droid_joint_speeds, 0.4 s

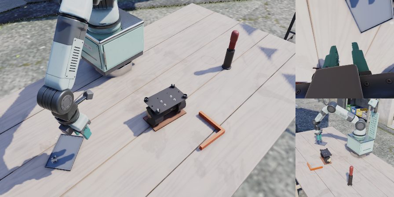R joints 37 57 -20 88 27 54 3, 333 -398 105, -8 24 -97, -95 -30 0, 30. Camera 879 -612 814, -51 49 -71, 70 71 -1

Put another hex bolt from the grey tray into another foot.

[0.10, 0.06, -0.09, 0.03, 0.21, -0.29, 0.27, 0.68]
